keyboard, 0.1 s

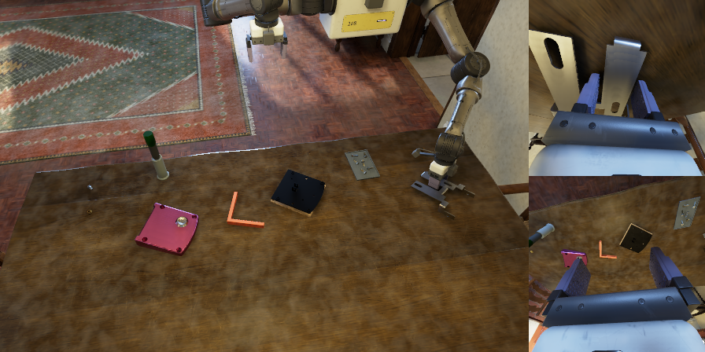R -1 624 1010, 0 100 -1, 99 0 15, 94. L 651 1072 850, 11 99 -13, 75 0 66, 52. Base. Camera 1095, -1 77 63, 100 1 0

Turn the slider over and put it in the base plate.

L> x24
